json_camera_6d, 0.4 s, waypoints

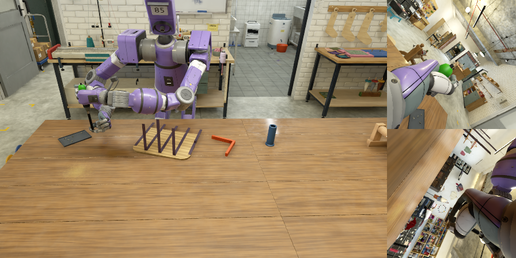R -470 11 1244, -51 42 -75, 86 17 -48, 0, tips 19 39 106, 19 51 108, 7 45 63, -10 43 56. L -512 -181 1205, -64 -38 67, 77 -31 56, 0, tips 35 -64 103, 20 -38 67, 5 -37 67, -9 -35 61. Base. Camera 1547, 2 -86 -50
{"right": {"position": [-0.470, 0.011, 1.244], "rotation": [0.081, 0.890, 0.448, 0.859, 0.166, -0.485], "gripper": 0.000, "thumb": [0.019, 0.039, 0.106], "index": [0.019, 0.051, 0.108], "middle": [0.007, 0.045, 0.063], "ring": [-0.010, 0.043, 0.056]}, "left": {"position": [-0.512, -0.181, 1.205], "rotation": [0.003, -0.871, -0.491, 0.771, -0.311, 0.556], "gripper": 0.000, "thumb": [0.035, -0.064, 0.103], "index": [0.020, -0.038, 0.067], "middle": [0.005, -0.037, 0.067], "ring": [-0.009, -0.035, 0.061]}, "base": [0.000, 0.000, 0.000]}

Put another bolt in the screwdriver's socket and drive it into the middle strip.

{"right": {"position": [-0.471, 0.011, 1.241], "rotation": [0.081, 0.890, 0.449, 0.859, 0.166, -0.485], "gripper": 0.000, "thumb": [0.019, 0.049, 0.100], "index": [0.021, 0.041, 0.101], "middle": [0.007, 0.045, 0.063], "ring": [-0.010, 0.044, 0.056]}, "left": {"position": [-0.512, -0.180, 1.205], "rotation": [-0.001, -0.872, -0.490, 0.770, -0.313, 0.556], "gripper": 0.000, "thumb": [0.034, -0.066, 0.102], "index": [0.022, -0.046, 0.057], "middle": [0.006, -0.044, 0.060], "ring": [-0.010, -0.044, 0.053]}, "base": [0.000, 0.000, 0.000]}
